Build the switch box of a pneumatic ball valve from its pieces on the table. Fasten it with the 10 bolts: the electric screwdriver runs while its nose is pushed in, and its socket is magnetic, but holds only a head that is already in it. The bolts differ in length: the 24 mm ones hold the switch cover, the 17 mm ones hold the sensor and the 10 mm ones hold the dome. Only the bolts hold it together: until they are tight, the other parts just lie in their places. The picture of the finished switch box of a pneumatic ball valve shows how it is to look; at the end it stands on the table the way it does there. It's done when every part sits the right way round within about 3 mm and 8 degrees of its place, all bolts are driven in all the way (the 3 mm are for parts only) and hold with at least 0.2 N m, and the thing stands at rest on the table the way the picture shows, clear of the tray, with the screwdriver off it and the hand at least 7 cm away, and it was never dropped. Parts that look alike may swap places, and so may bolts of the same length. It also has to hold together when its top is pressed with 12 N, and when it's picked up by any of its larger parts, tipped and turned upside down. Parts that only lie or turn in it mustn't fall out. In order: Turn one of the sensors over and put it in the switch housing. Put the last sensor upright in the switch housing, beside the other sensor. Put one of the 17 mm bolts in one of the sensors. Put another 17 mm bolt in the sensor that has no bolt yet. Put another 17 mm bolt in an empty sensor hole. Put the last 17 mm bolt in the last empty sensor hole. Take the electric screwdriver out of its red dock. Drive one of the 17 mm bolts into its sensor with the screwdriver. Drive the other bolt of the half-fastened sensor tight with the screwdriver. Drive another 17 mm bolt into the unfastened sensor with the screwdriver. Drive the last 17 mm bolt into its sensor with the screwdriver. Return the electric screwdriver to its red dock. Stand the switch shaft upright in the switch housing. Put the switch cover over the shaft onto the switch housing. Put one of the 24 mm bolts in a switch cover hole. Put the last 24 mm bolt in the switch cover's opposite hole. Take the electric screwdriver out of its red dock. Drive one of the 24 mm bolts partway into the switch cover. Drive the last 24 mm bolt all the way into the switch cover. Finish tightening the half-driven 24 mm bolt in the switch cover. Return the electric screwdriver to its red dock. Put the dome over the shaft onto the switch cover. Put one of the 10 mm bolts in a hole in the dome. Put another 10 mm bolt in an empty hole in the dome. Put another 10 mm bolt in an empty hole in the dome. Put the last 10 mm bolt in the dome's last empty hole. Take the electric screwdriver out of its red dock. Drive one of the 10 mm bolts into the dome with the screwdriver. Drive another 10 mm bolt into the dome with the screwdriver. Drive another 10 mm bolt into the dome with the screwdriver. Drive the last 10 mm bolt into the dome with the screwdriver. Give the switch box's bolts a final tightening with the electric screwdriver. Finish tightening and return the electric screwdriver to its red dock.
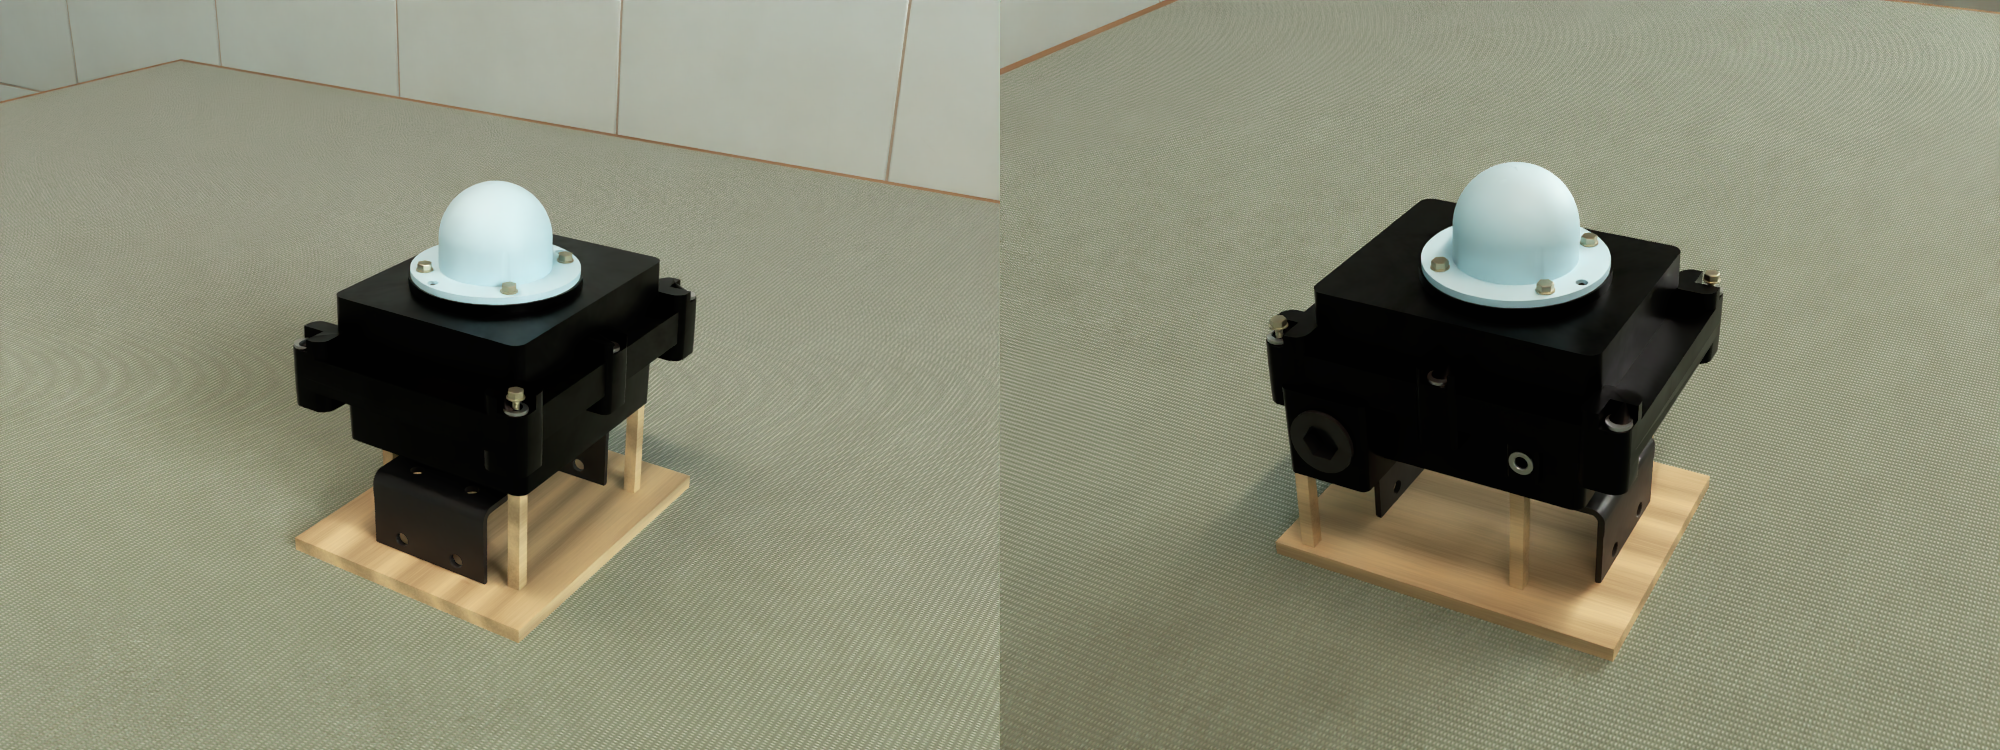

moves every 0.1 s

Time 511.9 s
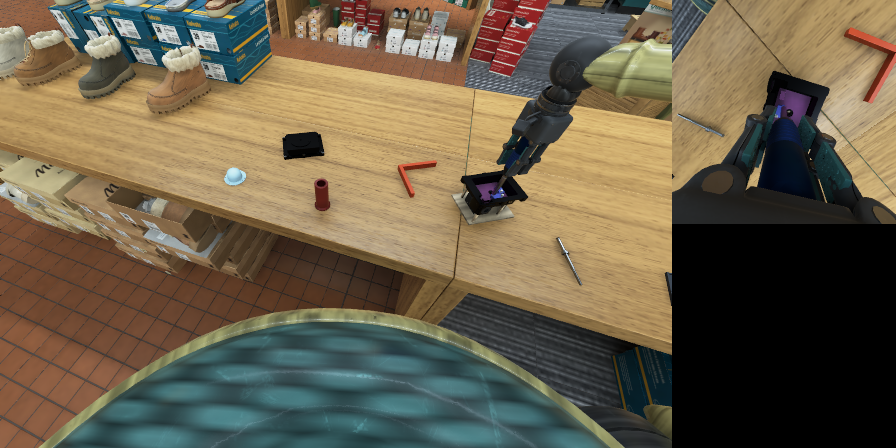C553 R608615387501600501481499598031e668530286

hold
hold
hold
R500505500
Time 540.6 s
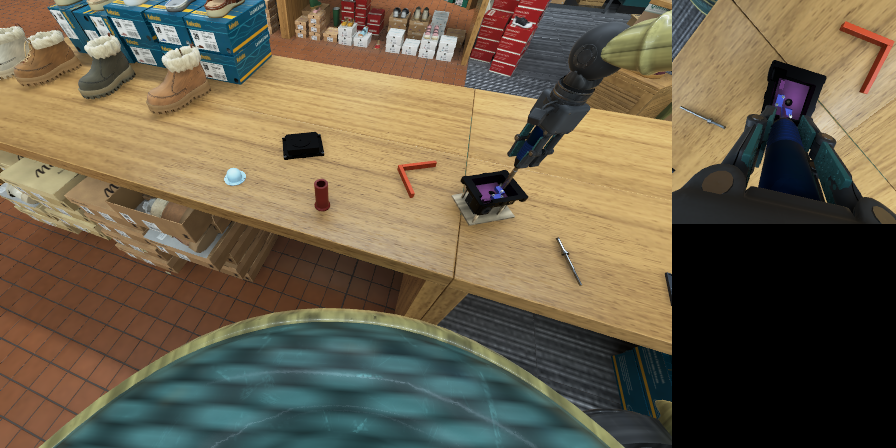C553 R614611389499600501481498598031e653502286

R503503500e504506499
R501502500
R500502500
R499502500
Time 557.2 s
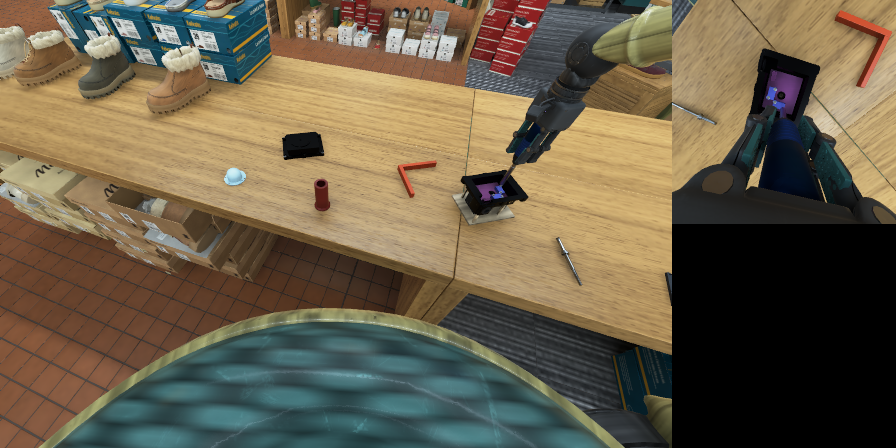C553 R616613394498600501481498598031e640491294

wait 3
R500499500
R500500500
R500501500
R500502500
hold
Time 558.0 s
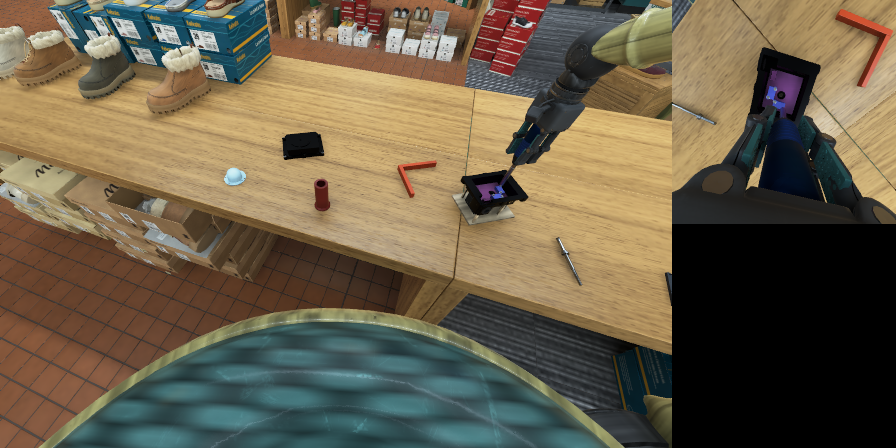C553 R616614395498600501481498598031e640492295

R499502500
hold
hold
R500501500
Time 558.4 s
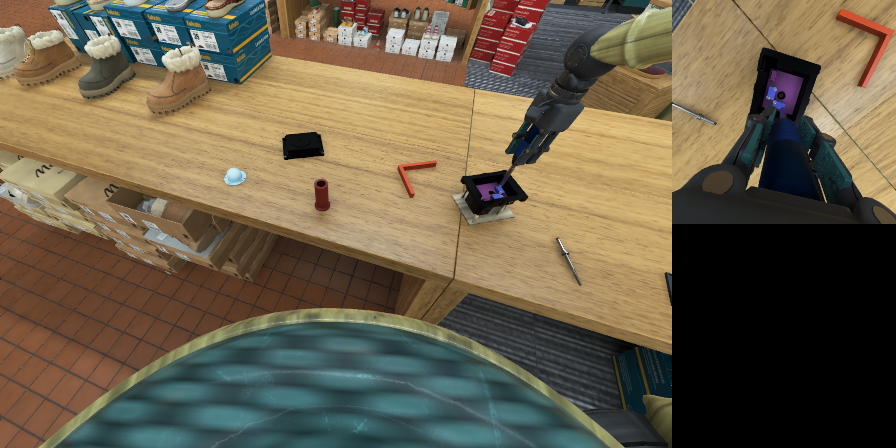C553 R616614395498600501481498598031e640492295

hold
hold
hold
R499501501
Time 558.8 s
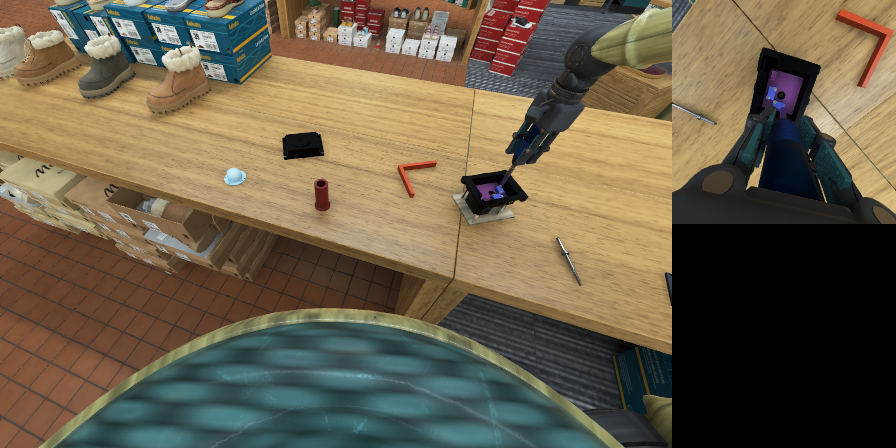C553 R616614395498600501481498598031e640492295

hold
hold
R500502500
hold
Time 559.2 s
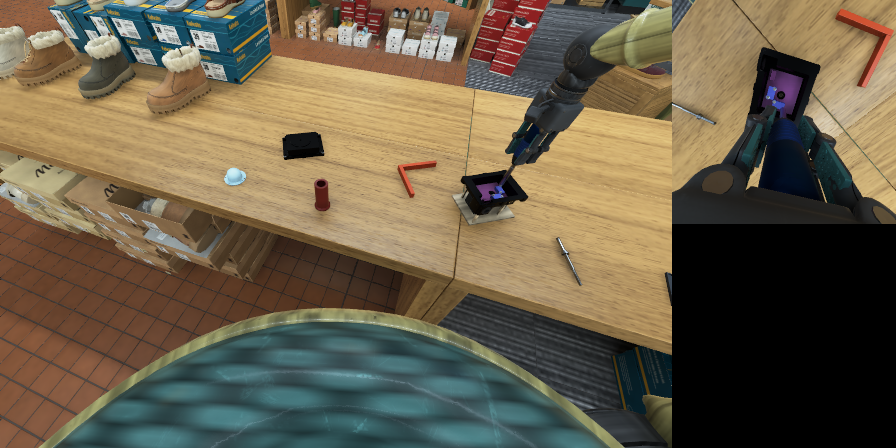C553 R616614395498600501481498598031e640492295

hold
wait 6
R500503500
R500504500
R500504500
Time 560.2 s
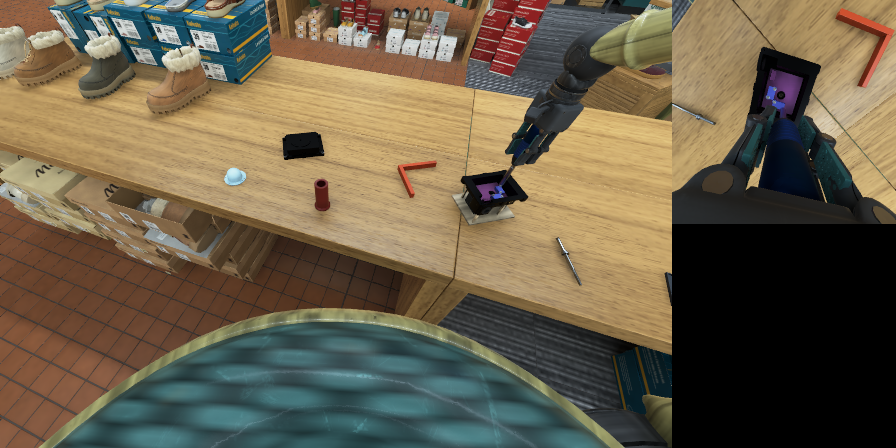C553 R616614395498600501481498598031e640492295

R499504500
R499504500
R499504499
R499505500
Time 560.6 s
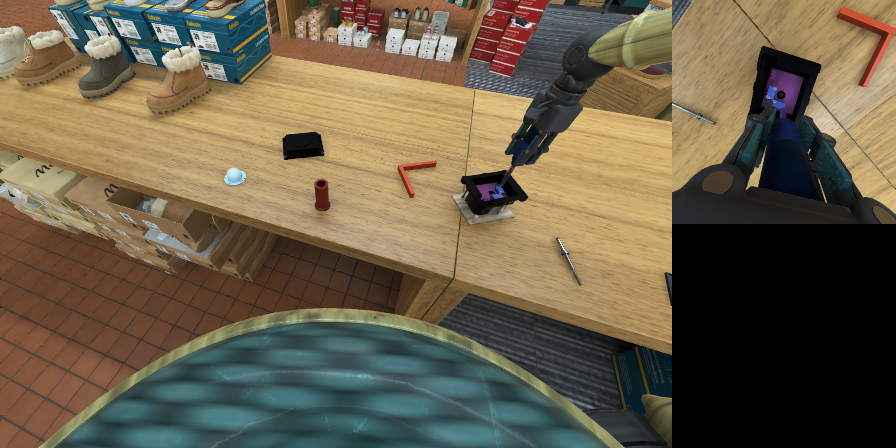C553 R616615395499600501481498598031e640492296

hold
hold
hold
R500505500
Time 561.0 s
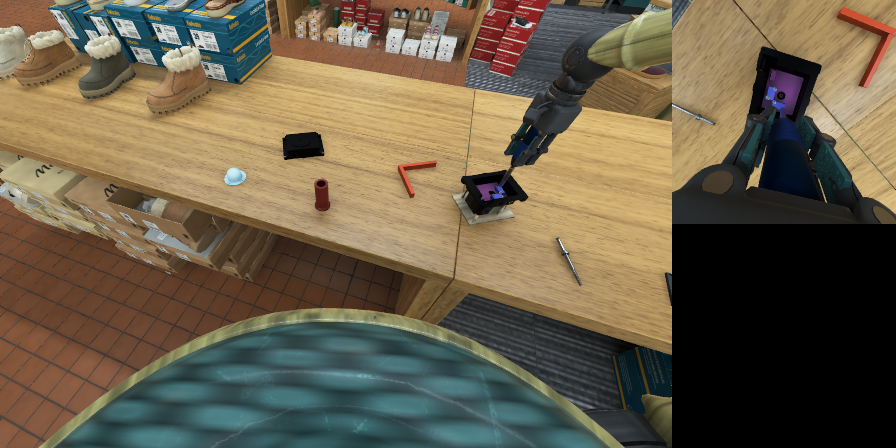C553 R616615395498600501481499598031e640492296

R500504500
hold
R499504500
R500505500
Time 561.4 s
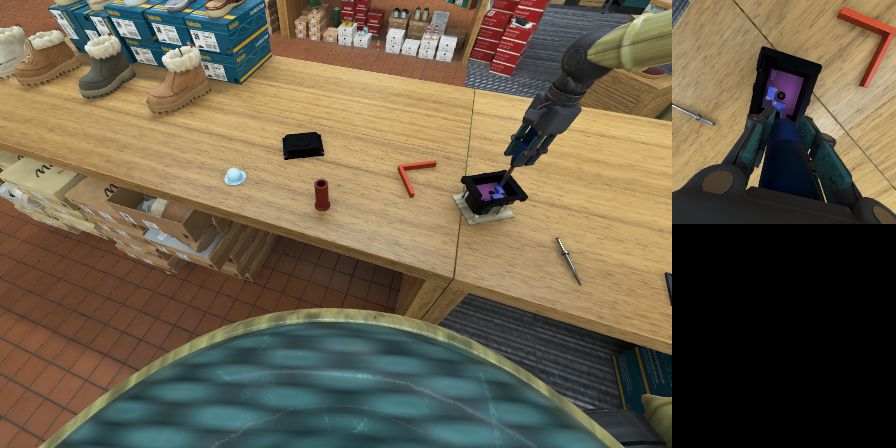C553 R616616395498600501481499598031e640492296

hold
hold
R500505500
hold
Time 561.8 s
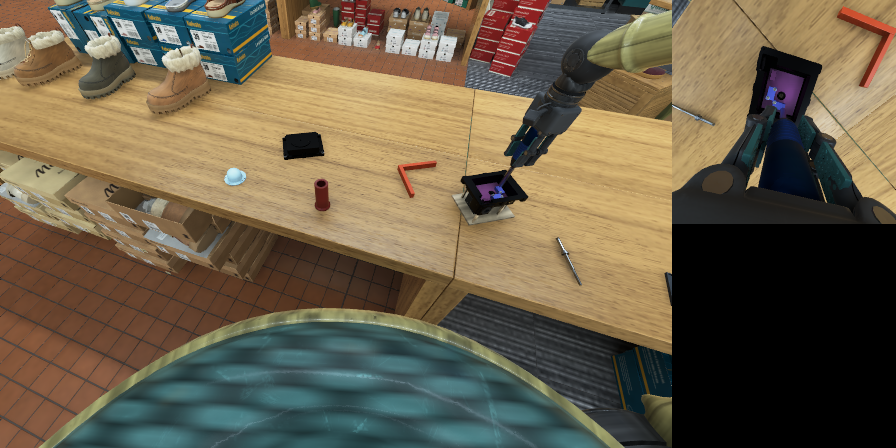C553 R616616395498600501481498598031e640493296

hold
hold
R500505501
hold
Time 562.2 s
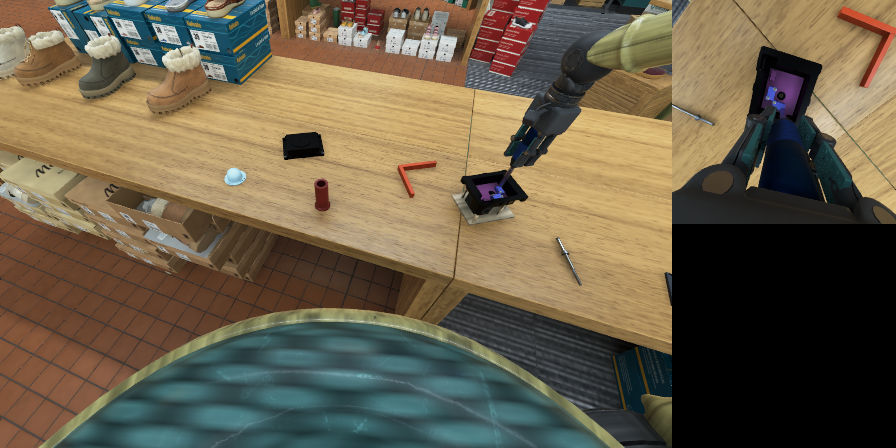C553 R616616395498600501481499598031e640493296

R499505500
hold
R500505500
hold
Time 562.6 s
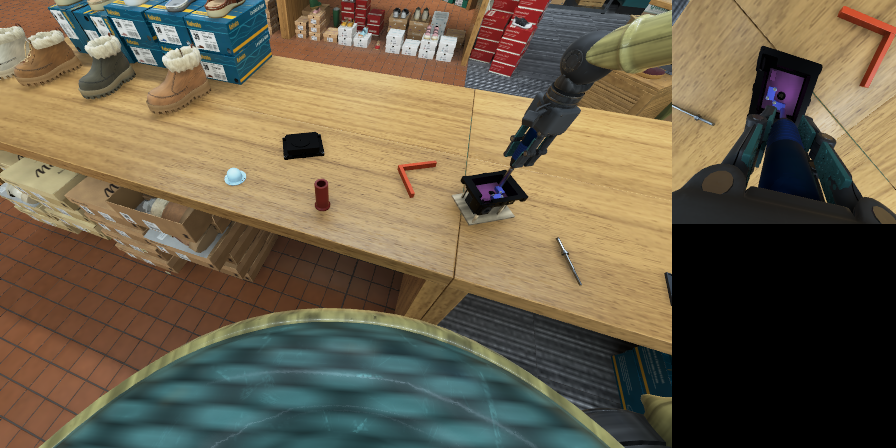C553 R616616395498600501481499598031e640492297

hold
hold
hold
R500505500
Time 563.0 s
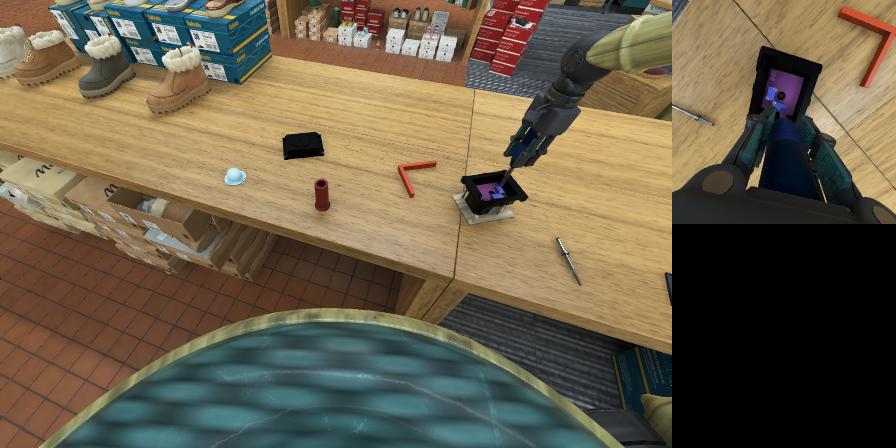C553 R616616395498600501481499598031e640493297

hold
R500505500
hold
hold
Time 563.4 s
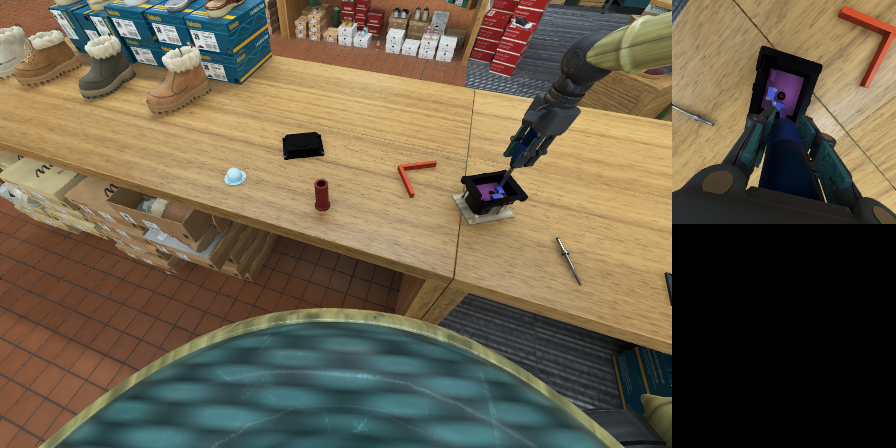C553 R616616395498600501481498598031e640493296

R500505500
hold
R500506500
hold
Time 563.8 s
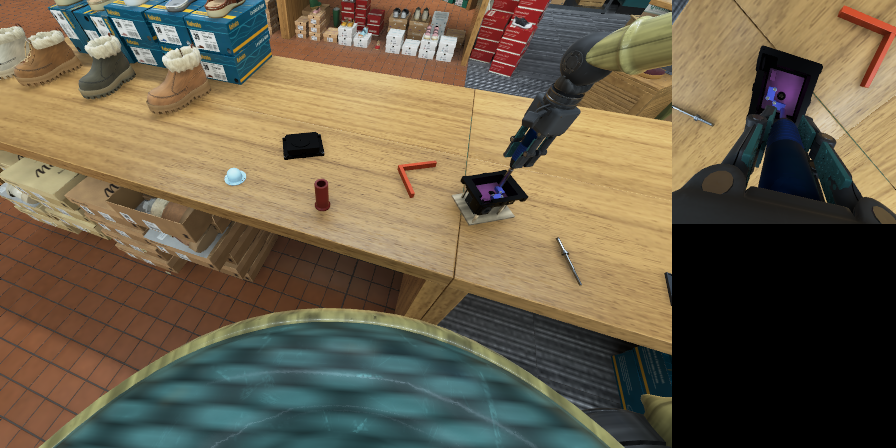C553 R616617395498600501481498598031e640493297

hold
R500505501
hold
hold
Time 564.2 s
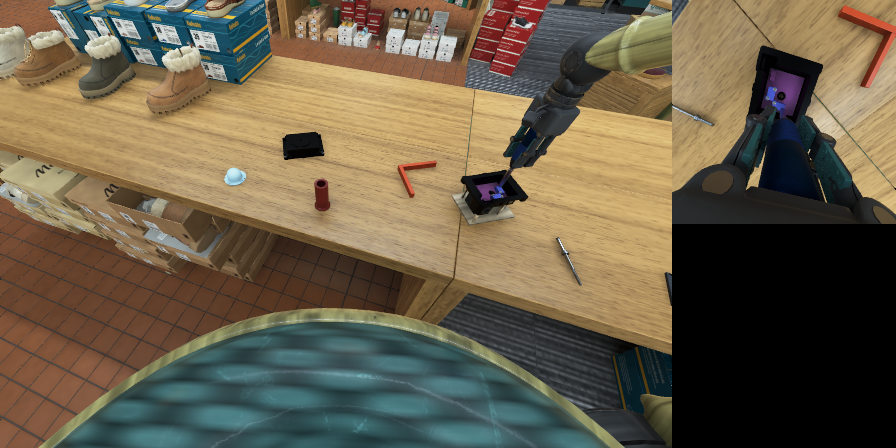C553 R616617395498600501481499598031e640493297

R499505500
hold
R500505500
hold
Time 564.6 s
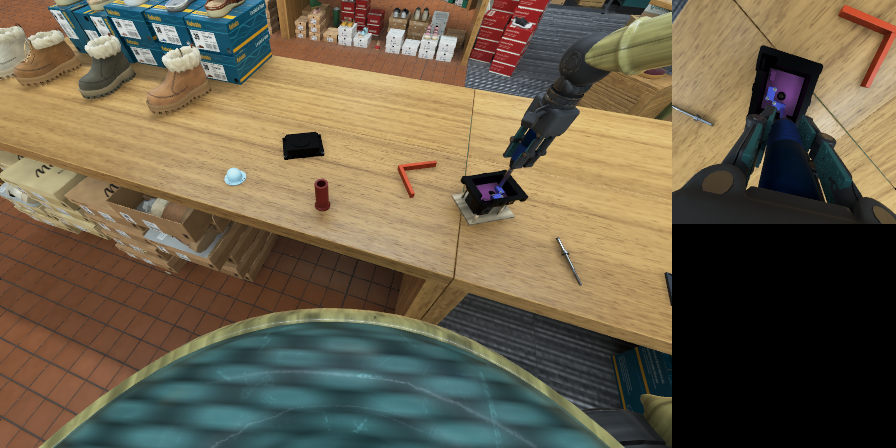C553 R616617395498600501481499598031e640493297

R500506500
hold
hold
hold
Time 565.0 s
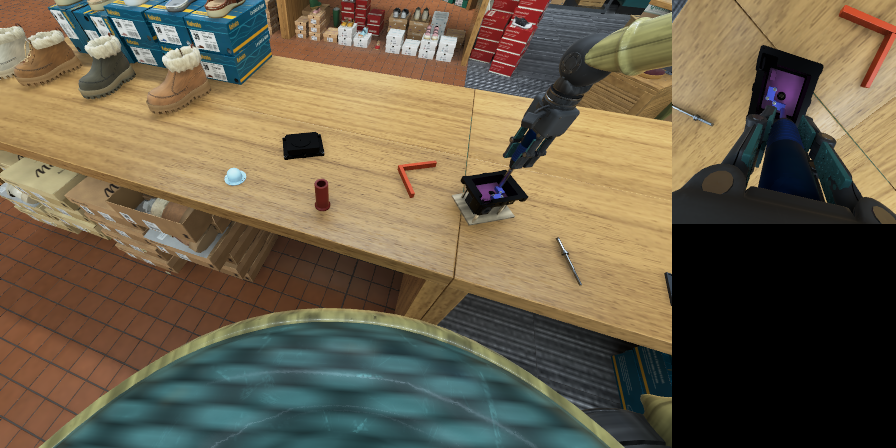C553 R616617395498600501480498598031e640493297

R500505501
hold
hold
hold
